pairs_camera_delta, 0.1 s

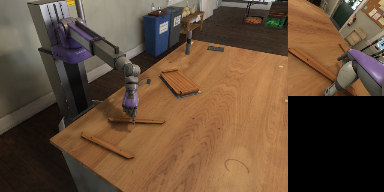R -49 100 980, 2 82 57, -6 57 -82, 61, tips 15 -7 122, 15 101 119, 6 37 87, -8 32 78, -18 33 70. Base. Camera 698, -2 -82 -58

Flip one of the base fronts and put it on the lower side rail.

position x=-39 y=-12 z=-4 rotation rx=-0.5 ry=+4.9 rz=-6.9 grip=-11 thumb thumb_x=+0 thumb_y=+9 thumb_z=+0 index index_x=+0 index_y=-8 index_z=+2 middle middle_x=+0 middle_y=+0 middle_z=+0 little little_x=+0 little_y=+0 little_z=+0 | base forward=+0 left=+0 turn_left=+0.0
